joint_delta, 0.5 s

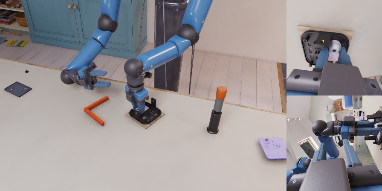R joints 24 9 54 98 -108 -24, 452 -149 150, 18 95 26, 5 26 -97, 44. L joints -29 17 74 0 -98 -2, 463 5 33, -10 5 -99, -50 -86 1, 28. Torso joints 716. Base. Camera 1292 293 807, -74 -24 -62, -31 95 0

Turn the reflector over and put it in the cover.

R500501498500500499500 L500507485500509500498 B500500500
